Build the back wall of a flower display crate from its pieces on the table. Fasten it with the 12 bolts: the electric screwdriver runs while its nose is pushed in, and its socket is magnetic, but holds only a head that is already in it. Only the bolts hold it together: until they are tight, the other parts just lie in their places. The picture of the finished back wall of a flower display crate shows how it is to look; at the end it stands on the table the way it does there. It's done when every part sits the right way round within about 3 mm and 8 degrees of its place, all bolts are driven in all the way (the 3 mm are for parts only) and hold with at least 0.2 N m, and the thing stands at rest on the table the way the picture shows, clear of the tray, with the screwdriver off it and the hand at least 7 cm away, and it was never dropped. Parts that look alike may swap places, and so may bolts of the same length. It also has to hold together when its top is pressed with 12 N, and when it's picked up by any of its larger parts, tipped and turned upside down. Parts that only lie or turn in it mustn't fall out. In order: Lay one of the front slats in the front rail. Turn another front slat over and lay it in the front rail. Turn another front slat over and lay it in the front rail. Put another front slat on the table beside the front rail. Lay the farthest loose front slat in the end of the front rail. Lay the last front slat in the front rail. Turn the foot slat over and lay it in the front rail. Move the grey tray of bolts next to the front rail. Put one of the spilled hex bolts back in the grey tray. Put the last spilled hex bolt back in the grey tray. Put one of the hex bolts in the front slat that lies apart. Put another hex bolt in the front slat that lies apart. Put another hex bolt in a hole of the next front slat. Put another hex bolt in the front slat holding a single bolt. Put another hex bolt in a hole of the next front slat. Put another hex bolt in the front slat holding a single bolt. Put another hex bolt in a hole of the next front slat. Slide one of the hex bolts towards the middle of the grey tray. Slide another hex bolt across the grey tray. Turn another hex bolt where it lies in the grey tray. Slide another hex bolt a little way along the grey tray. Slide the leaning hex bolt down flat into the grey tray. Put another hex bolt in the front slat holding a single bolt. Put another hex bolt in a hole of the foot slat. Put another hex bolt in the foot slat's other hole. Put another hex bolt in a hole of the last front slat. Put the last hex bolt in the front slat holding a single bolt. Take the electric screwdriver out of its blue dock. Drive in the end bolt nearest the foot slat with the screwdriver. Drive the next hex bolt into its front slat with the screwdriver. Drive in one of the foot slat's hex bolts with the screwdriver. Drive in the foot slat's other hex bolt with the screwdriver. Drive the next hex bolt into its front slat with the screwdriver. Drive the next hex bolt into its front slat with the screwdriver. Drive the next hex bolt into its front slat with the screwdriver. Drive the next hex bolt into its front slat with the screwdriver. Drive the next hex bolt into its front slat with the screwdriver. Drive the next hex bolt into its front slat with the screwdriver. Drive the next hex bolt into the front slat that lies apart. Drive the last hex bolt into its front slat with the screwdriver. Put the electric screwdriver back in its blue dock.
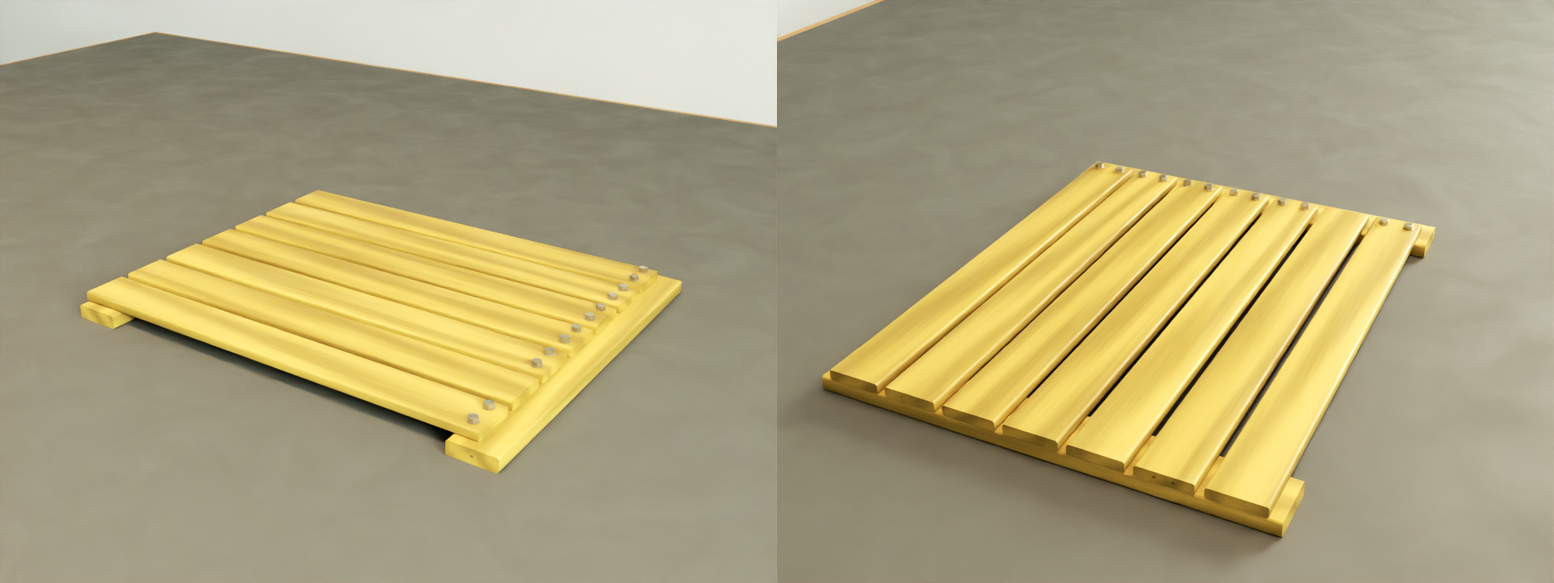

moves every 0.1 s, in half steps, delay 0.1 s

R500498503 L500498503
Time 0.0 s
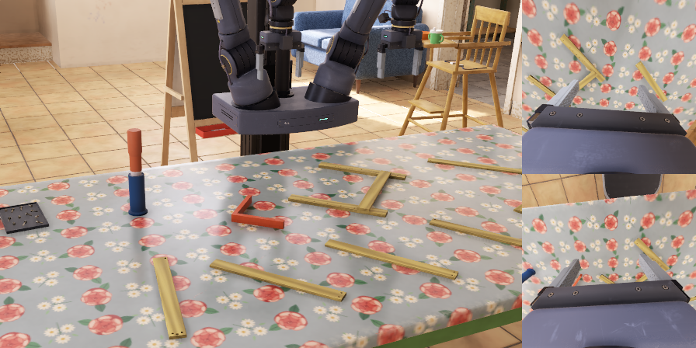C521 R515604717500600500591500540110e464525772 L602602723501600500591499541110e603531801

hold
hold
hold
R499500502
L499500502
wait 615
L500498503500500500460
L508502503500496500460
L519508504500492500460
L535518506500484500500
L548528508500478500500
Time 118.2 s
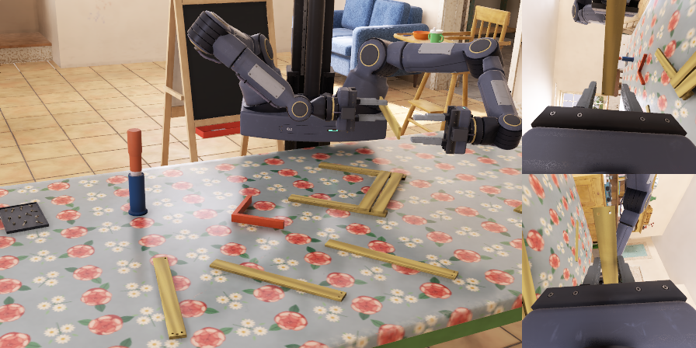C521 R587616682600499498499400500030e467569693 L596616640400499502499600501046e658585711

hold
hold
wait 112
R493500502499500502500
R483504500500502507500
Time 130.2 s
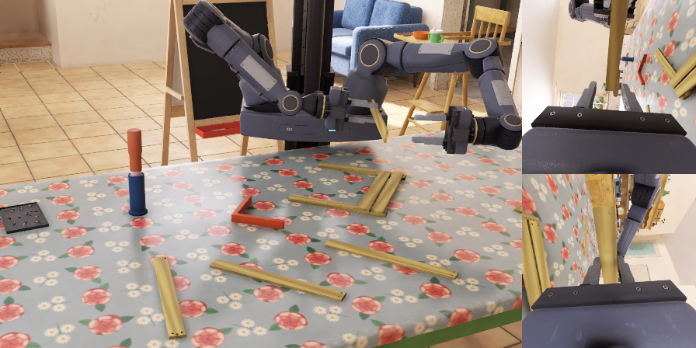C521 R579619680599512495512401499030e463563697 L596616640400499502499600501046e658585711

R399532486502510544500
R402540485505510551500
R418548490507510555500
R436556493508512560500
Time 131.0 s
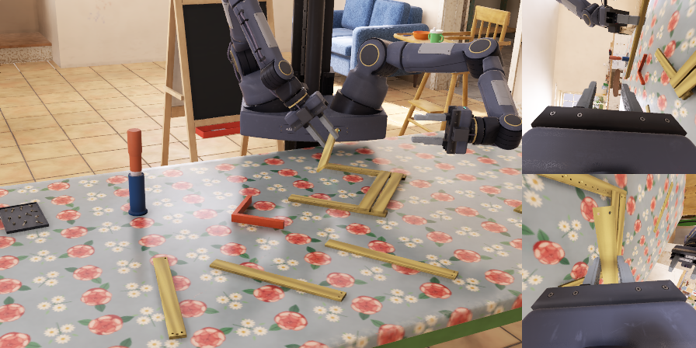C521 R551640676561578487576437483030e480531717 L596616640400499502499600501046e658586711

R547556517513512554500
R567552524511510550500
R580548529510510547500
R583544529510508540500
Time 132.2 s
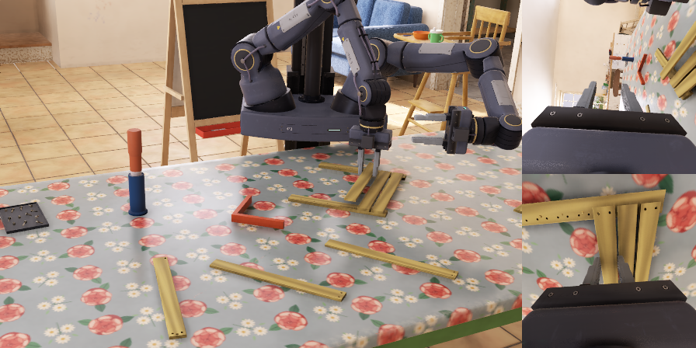C521 R579665685500600499593499464030e555548734 L596616640400499502499600501046e658585711

R499500502
hold
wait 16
R499500502
R498502503
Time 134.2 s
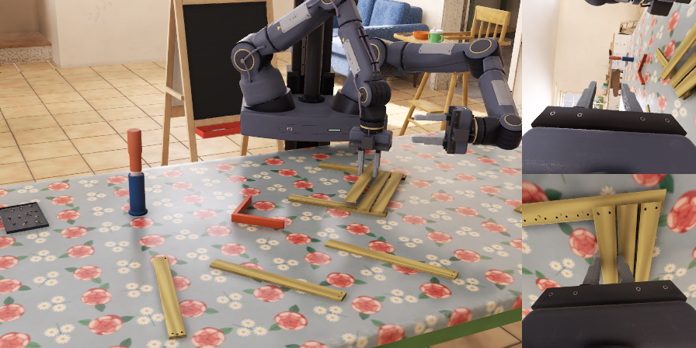C521 R579665685500600499593499464030e555549734 L596616640400499502499600501046e658585711

R498506503
R498510503501500498500
R498508503
R498506503
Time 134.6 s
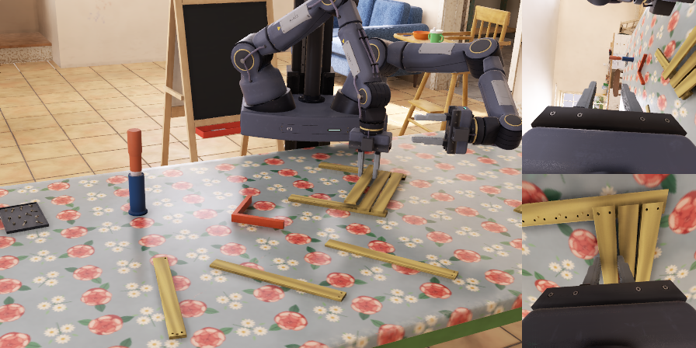C521 R579667685501600499593499464030e555550733 L596616640400499502499600501046e658585711

hold
R499502502
hold
hold
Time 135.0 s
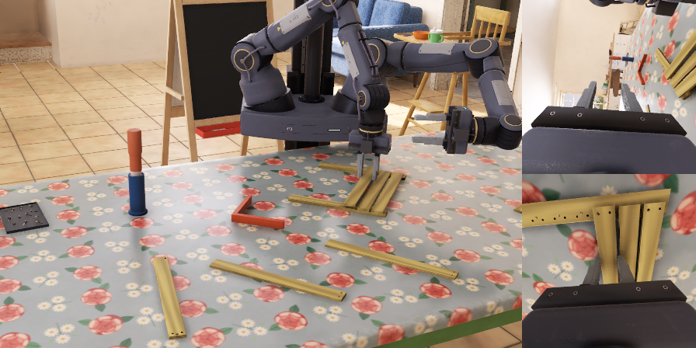C521 R579668685501600499593499464030e555550733 L596616640400499502499600501046e658585711

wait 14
R497496500
hold
R497498500
hold
hold
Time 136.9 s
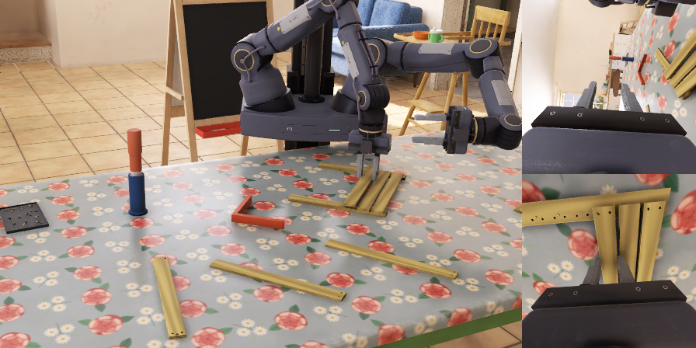C521 R579668685501600499593499464030e555550733 L596616640400499502499600501046e658585711

hold
hold
hold
R499498502500500500514
R499498502500500500507
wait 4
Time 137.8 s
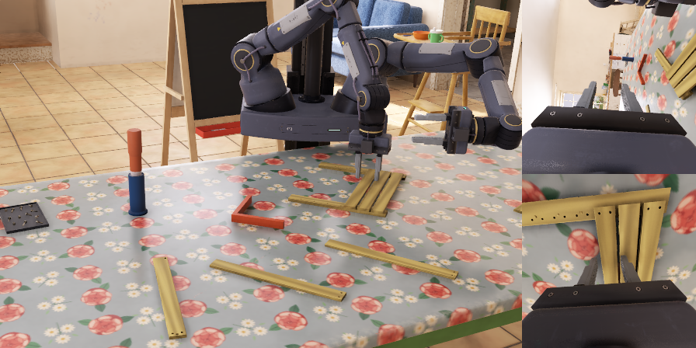C521 R579668685501600500593499464037e555550732 L596616640400499502499600501046e658585711

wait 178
R499492502 L503498502498500499500
R496486502 L510500503498498499506
R487472501 L526502505499492494500
R475458497 L540502507501482488500
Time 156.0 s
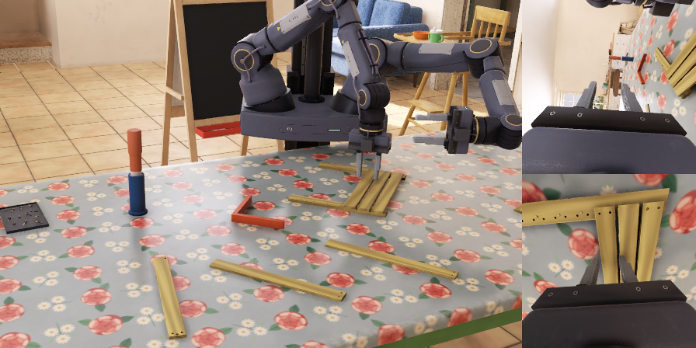C521 R579667685501600500593499464037e555549733 L597617640400500501500600500046e658585712

R458446496 L552504506503470480500
R440438498 L565508506503460472500
R425434497 L574508507508450466500
R415436495 L579508511512444464500
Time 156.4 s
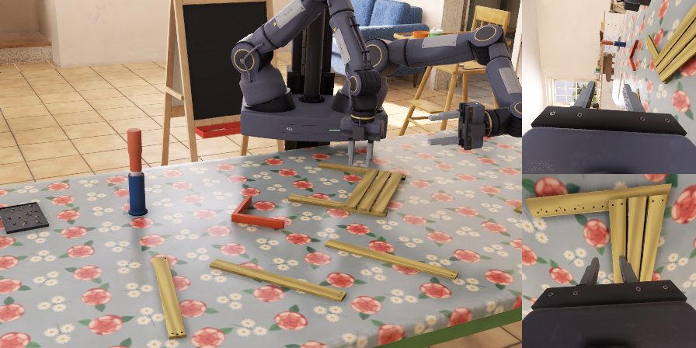C521 R571656684501600499593499464037e548541735 L608618641403513481513599503052e664575722

R408436494 L583508511516440465500
R405434495 L589512511520440465500
R406438496 L588516512524442468500
R408440494 L589522518525440469500
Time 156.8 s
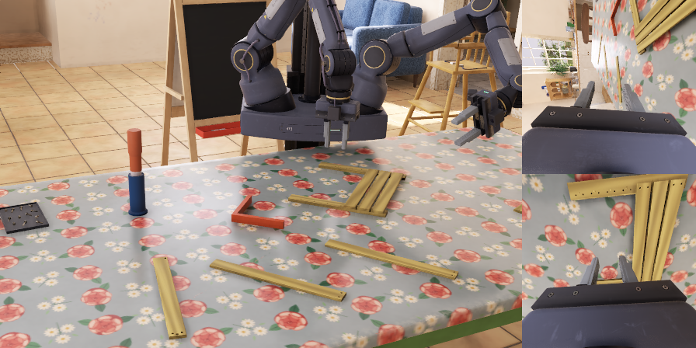C521 R552643683501600499593499464037e534529737 L626620643424539448532592523052e663555739

R406446493 L588530522530440472500
R403450493 L587532524532442476500
R399452493 L588534522537440480500
R399456496e444478516 L584532524536440484500
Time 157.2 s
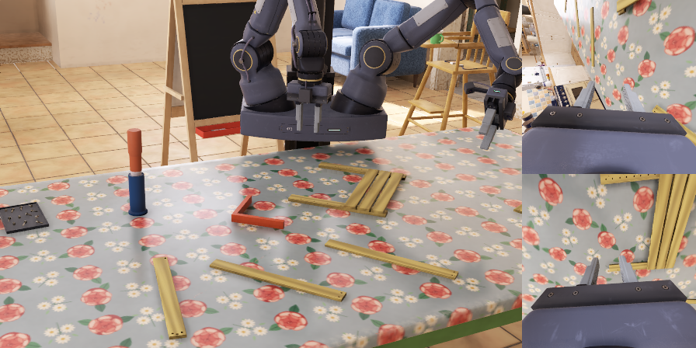C521 R532631681501600499593499464037e519521740 L645627647461564434531577556052e654540746

R395454495 L585534525538440488500
R393454494 L583540529540440492500
R393458494 L581546532540440497500
R389462496 L580552536540440500500
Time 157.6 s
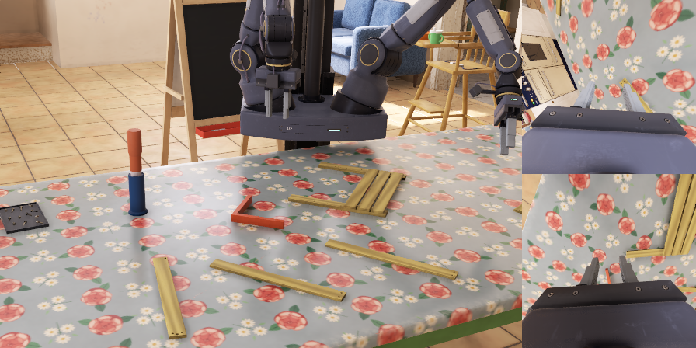C521 R511622680501600499593498464037e506517743 L663635652494583445506555583052e643533738

R392466498500498503500 L578554540541442505500
R392468498 L573558539540440510500
R394474496 L570558539538440513500
R392480495e466502492 L569558538535442516500
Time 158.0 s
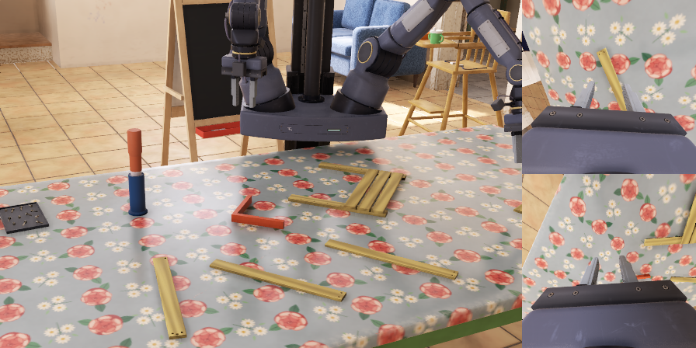C521 R489614679501600500594499465037e494515746 L680646660509596472467529590052e636538722

R391484497 L559556531530450517500
R391484497 L545556523523458517500
R400486498 L528548516515472511500
R416490500 L518538509508484506500
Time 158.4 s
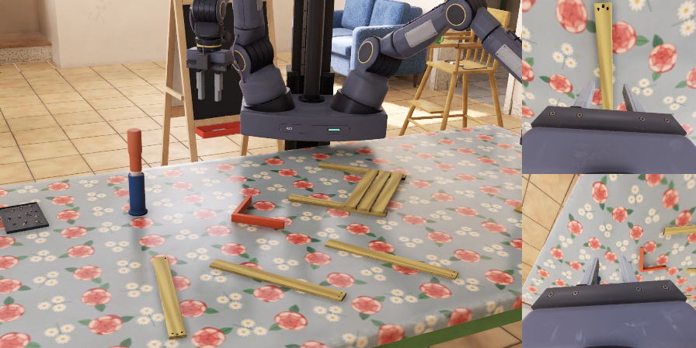C521 R466611677501600500593499465037e486516744 L692658666503600496433504574052e641555709

R438494499 L510528503505492504500
R461496499 L504518501
R481496499 L502508501
hold
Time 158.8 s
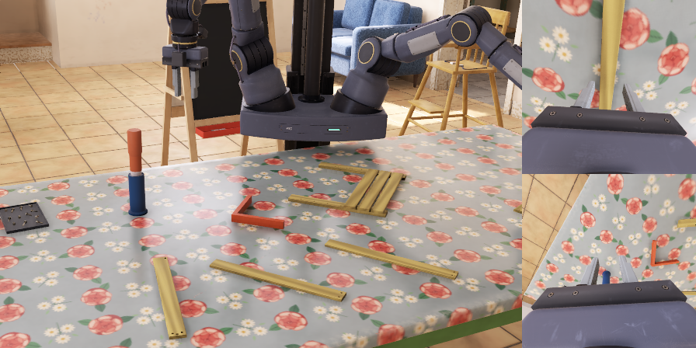C521 R452609677501600500593499464037e482517741 L695665667499600501428499569052e643563706

hold
R499500502
hold
hold
hold
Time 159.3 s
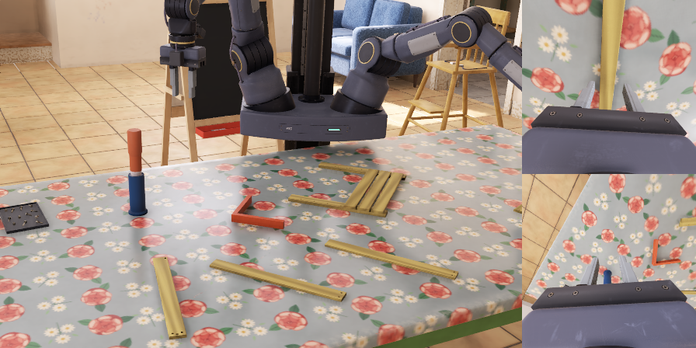C521 R451609677500600500593500464037e482518741 L695665667500600501428499569052e644563706

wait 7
L499500502499500502490
L500506500
L500512500498498499500
L498518499
L498520499
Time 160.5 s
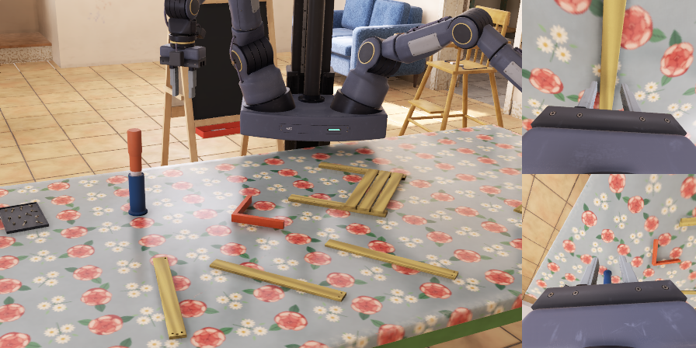C521 R451609677500600500593500464037e482518741 L696667667499600501427499569042e644564706

L501518498
L501512498497500500500
L500506500
hold
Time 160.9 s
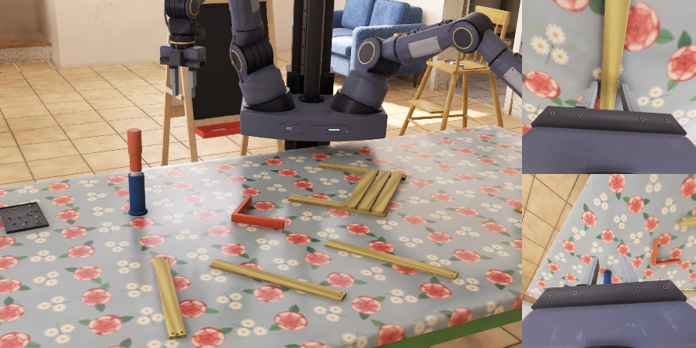C521 R451609676500600500593500464037e482518741 L696671666499600500427500569042e645567705

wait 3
L499498502
hold
hold
L496496502503500500500
hold
L497496500
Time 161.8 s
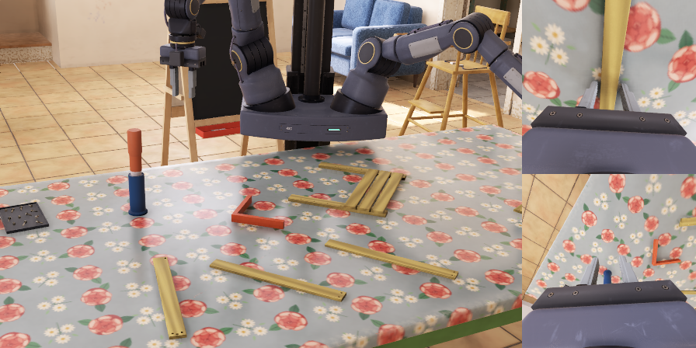C521 R451609677500600500593500464037e482518741 L696671666499600500427500568042e645567705

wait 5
L499498502500500500479
hold
hold
hold
